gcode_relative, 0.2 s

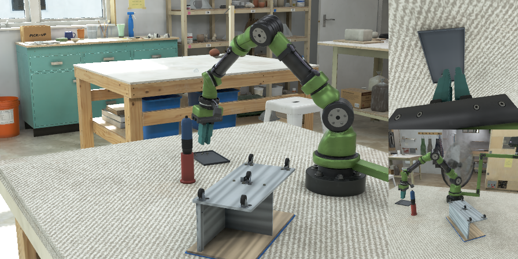R 178 -452 68, 4 -17 -98, 100 0 5, 12. Camera 1087 1149 540, -46 -85 -23, -88 48 -2

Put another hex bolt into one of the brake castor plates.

G91 G1 X2.9 Y-28.7 Z-16.4 A-4.6 B1.3 C-5.3 S11.8
